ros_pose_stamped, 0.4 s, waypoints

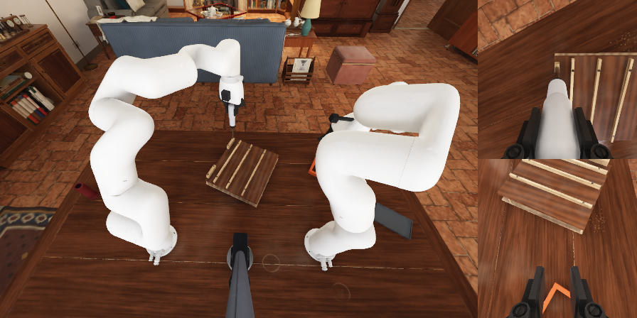R 415 -348 251, 0 64 -77, 100 1 0, 26. L 586 54 271, 1 0 -100, -42 -91 0, 34. Camera -87 2 799, 59 2 -81, 3 -100 0
right_pose: {position: {x: 0.4154, y: -0.3480, z: 0.2506}, orientation: {x: -0.662, y: -0.666, z: -0.243, w: 0.242}}
right_gripper: {position: 0.0262}
left_pose: {position: {x: 0.5862, y: 0.0538, z: 0.2706}, orientation: {x: -0.976, y: 0.217, z: -0.003, w: 0.001}}
left_gripper: {position: 0.0338}

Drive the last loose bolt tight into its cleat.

right_pose: {position: {x: 0.4154, y: -0.3481, z: 0.2506}, orientation: {x: -0.662, y: -0.666, z: -0.243, w: 0.242}}
left_pose: {position: {x: 0.5852, y: 0.0548, z: 0.2646}, orientation: {x: -0.976, y: 0.218, z: 0.000, w: 0.000}}
left_gripper: {position: 0.0000}
